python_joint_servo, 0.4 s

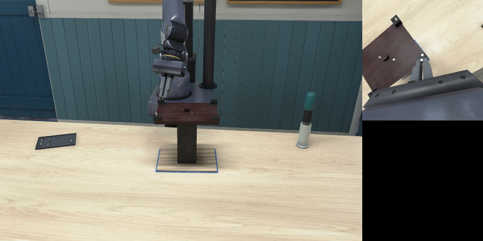R joints -10 3 121 -24 34 45, 406 13 220, 45 -15 -88, -29 -96 2, 6. Torso joints 466. Base. Camera 1507 201 649, -90 -10 -43, -11 99 -1
arm.servo_j([-0.181, 0.046, 2.108, -0.413, 0.595, 0.781])
arm.gripper.move(0.006)
torso.move(0.466)
base.move(0.000, 0.000, 0.000)

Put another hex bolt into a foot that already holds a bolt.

arm.servo_j([-0.179, 0.047, 2.108, -0.413, 0.593, 0.779])
arm.gripper.move(0.021)
